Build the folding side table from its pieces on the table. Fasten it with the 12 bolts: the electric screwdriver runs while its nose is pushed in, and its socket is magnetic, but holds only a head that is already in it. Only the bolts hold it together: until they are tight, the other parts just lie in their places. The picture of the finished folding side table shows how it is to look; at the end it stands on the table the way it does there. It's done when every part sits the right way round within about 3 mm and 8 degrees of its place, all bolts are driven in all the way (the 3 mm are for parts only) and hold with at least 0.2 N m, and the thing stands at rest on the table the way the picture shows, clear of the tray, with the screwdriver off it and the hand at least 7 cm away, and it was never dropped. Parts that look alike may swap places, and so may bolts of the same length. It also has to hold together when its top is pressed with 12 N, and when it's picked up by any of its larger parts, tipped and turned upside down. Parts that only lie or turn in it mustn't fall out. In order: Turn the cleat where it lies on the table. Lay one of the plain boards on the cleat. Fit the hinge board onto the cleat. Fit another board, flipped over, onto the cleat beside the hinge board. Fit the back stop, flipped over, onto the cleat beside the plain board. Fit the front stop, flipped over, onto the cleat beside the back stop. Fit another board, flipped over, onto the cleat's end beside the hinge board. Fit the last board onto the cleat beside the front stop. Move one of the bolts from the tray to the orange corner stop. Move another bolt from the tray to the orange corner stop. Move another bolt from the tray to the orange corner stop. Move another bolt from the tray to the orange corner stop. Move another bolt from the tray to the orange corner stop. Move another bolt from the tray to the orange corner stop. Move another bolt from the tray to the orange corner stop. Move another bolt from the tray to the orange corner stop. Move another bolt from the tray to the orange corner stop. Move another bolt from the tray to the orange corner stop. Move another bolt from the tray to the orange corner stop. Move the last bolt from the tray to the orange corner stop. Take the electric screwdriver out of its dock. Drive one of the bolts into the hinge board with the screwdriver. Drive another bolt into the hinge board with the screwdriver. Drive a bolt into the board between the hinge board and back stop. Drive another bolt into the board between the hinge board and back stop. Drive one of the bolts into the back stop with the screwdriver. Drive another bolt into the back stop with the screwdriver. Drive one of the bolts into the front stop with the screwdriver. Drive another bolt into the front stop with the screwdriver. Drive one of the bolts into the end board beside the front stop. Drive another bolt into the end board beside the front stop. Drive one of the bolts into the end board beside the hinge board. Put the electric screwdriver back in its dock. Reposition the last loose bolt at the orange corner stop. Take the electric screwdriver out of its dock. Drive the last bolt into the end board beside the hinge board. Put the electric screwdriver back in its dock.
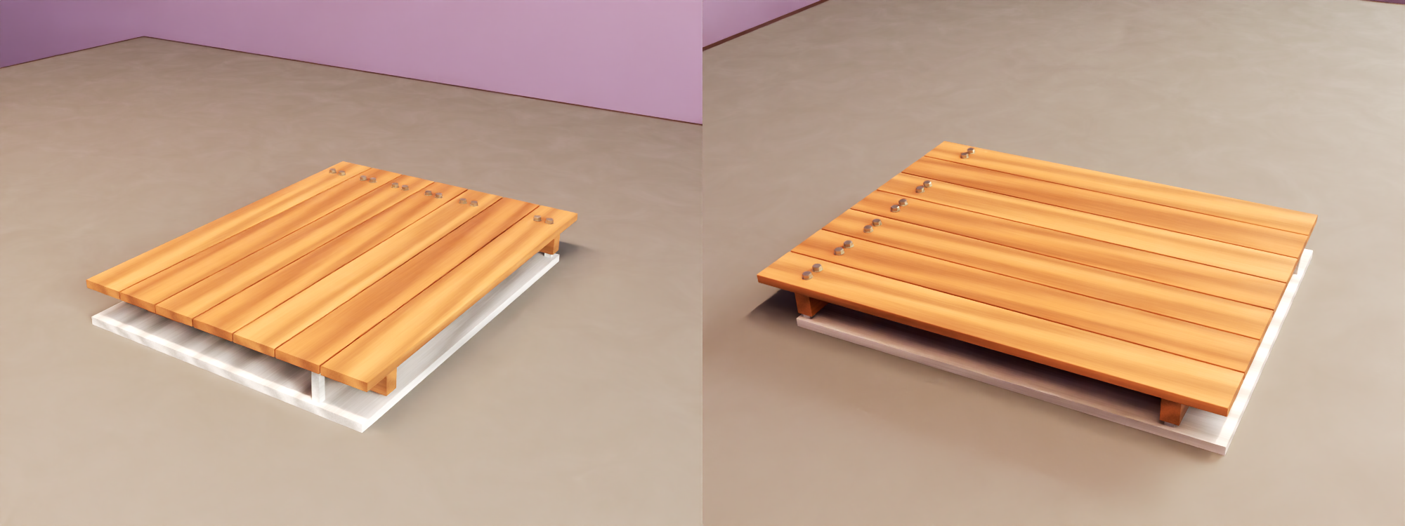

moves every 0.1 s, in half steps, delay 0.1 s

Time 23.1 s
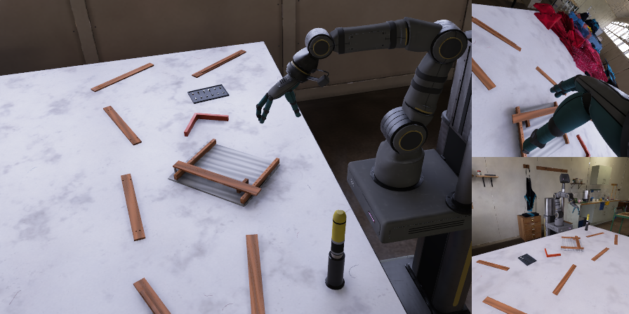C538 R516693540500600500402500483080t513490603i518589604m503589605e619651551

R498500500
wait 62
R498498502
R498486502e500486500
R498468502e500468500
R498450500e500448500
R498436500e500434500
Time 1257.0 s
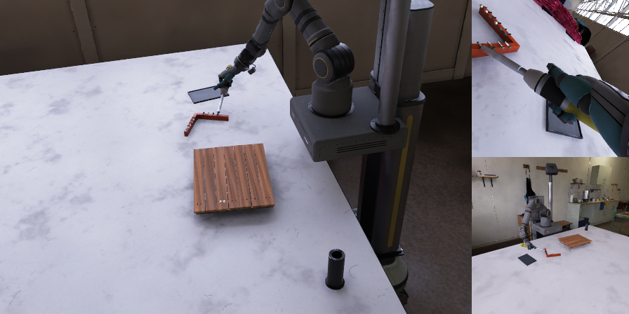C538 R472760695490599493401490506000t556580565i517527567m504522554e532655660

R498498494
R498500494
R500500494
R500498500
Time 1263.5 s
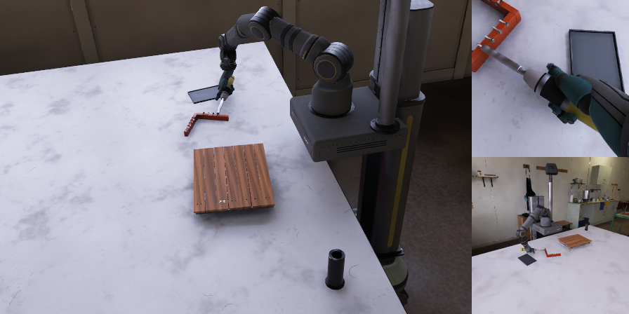C538 R480765691551573455425563517000t556580565i517527566m504522554e512675654

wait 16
R500496502
hold
R502494506
R503490510
R501480512
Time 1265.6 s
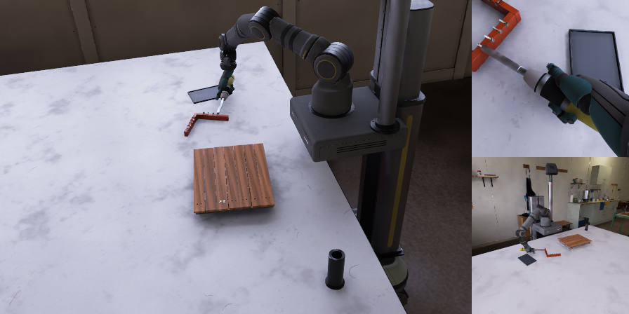C538 R480765692552573455425564516000t556580565i517527566m504522554e512675654

R501470510
R499462508
R498458504
R500466502
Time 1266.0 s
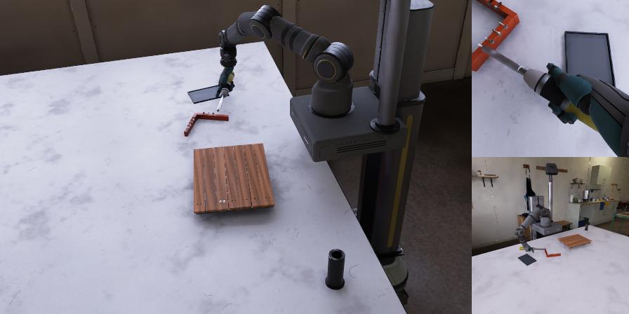C538 R480762693551573455425563517000t556580565i517527566m504522554e512674654

R500478500
hold
hold
hold
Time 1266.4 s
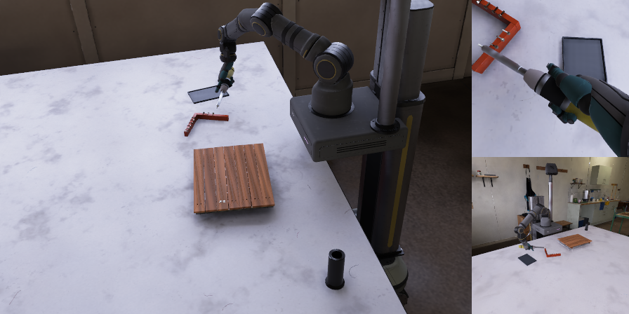C538 R480757694552573455425563517000t556580565i517527566m504522554e513672654

hold
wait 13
R500492496
R499484492500498500500
R496470476502494496500
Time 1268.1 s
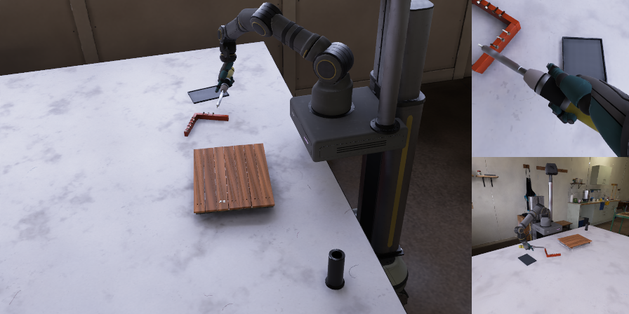C538 R480757694552573455425564517000t556580565i517527566m504522554e513671654

R493458454503488492500
R489454427507482489500
R487460403509476485500
R486470389511472485500e486450407
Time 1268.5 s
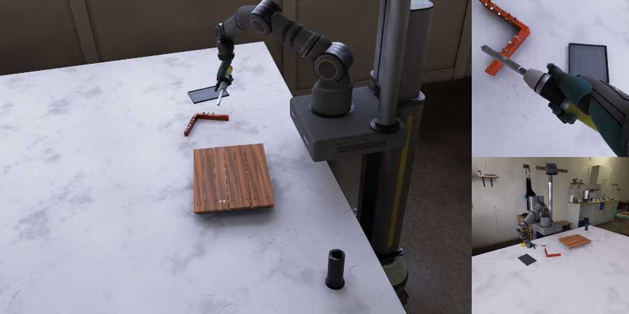C538 R480752688556572459426566514000t556580565i517527566m504522554e512667649

R484480381513470483500
R484484377515470485500
R485484373517468487500
R485480371519466489500
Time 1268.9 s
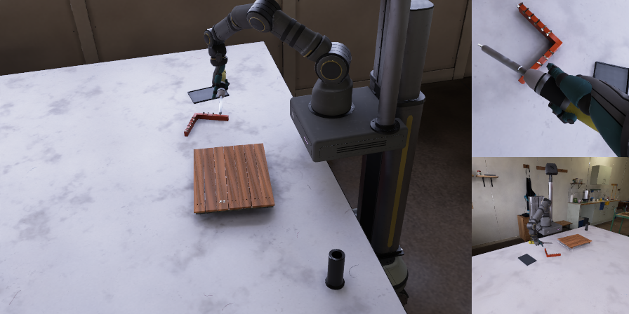C538 R478749671567569473430571508000t556580565i517527566m504522554e510659634

R485478367519466489500
R483474367521466491500
R481474367522466493500
R481472369524464496500
